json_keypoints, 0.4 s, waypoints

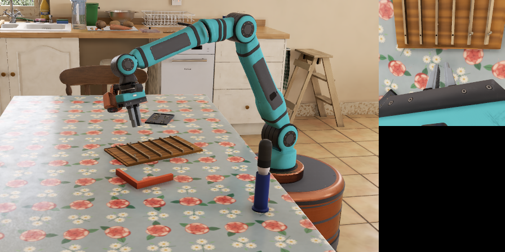R 864 -73 825, -5 29 -96, 100 10 -3, 12. Base. Camera 1953 1412 1395, -65 -70 -30, -74 67 3
{"arm": {"points": [869.9, -107.8, 940.2, 847.5, -74.9, 825.8, 879.5, -71.8, 825.0]}, "base": [0.0, 0.0, 0.000]}

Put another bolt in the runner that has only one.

{"arm": {"points": [753.7, -144.5, 941.9, 736.5, -168.1, 824.4, 766.1, -155.6, 822.0]}, "base": [-0.1, -0.1, 0.000]}
